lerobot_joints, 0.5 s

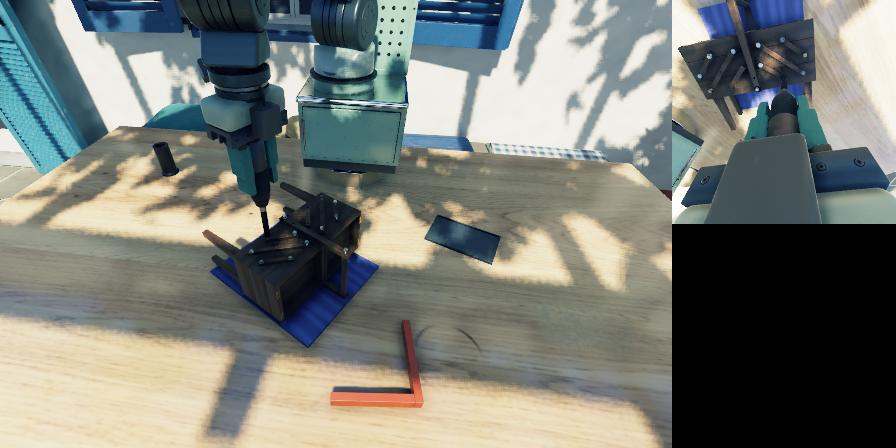R joints 21 29 15 111 -11 42 -60, 443 -102 244, 1 0 -100, 87 -49 1, 32. Camera 816 61 502, -74 -9 -66, -14 99 1
{"j1.pos": 21.3, "j2.pos": 28.8, "j3.pos": 15.3, "j4.pos": 110.6, "j5.pos": -10.9, "j6.pos": 41.5, "j7.pos": -60.4, "grip.pos": 34}

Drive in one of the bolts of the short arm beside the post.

{"j1.pos": 21.0, "j2.pos": 29.4, "j3.pos": 15.0, "j4.pos": 110.6, "j5.pos": -11.3, "j6.pos": 41.5, "j7.pos": -60.1, "grip.pos": 24}
